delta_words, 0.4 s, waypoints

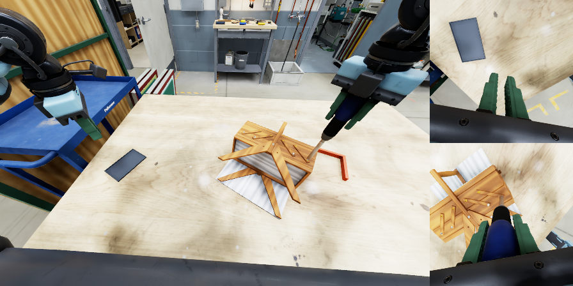R 303 217 275, 1 100 0, 59 0 -81, 34. L -318 264 276, 0 100 0, 60 0 -80, 12. Base. Head 3 48. Camera 546, 0 74 67, 100 0 0

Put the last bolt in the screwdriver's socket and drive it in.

R left 1 down 2 tipaway 0 close 10 L right 0 B500500500
